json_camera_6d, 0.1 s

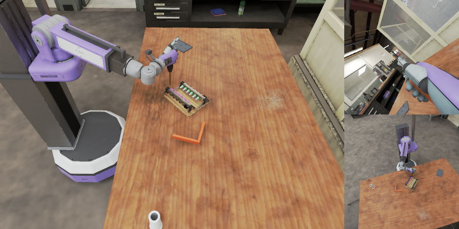R -17 -350 1126, -10 -76 64, 99 -12 1, 0, tips 65 95 80, 22 31 67, 5 30 68, -11 30 69, -28 37 72. Base. Camera 1655, 0 -66 -75
{"arm": {"position": [-0.017, -0.350, 1.126], "rotation": [-0.068, -0.639, -0.766, 0.992, -0.122, 0.014], "gripper": 0.000, "thumb": [0.065, 0.095, 0.080], "index": [0.022, 0.031, 0.067], "middle": [0.005, 0.030, 0.068], "ring": [-0.011, 0.030, 0.069], "little": [-0.028, 0.037, 0.072]}, "base": [0.000, 0.000, 0.000]}

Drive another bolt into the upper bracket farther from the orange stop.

{"arm": {"position": [-0.017, -0.347, 1.130], "rotation": [-0.069, -0.643, -0.762, 0.992, -0.123, 0.014], "gripper": 0.000, "thumb": [0.065, 0.096, 0.080], "index": [0.022, 0.032, 0.061], "middle": [0.005, 0.031, 0.060], "ring": [-0.011, 0.030, 0.063], "little": [-0.028, 0.037, 0.070]}, "base": [0.000, 0.000, 0.000]}
